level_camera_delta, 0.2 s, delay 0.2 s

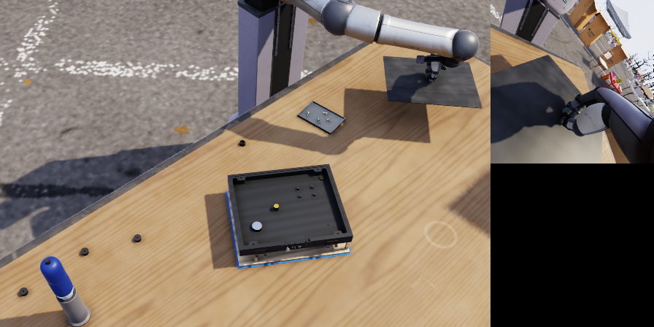R 517 899 1070, 0 100 0, 14 0 99, 3, tips 13 32 104, 19 47 105, 5 48 105, -8 36 47. Base. Camera 1788, 1 77 64, 100 -1 0

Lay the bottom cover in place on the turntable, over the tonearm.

R499500500500500500497t502511496i499493497m500496498r500500500 B499465500
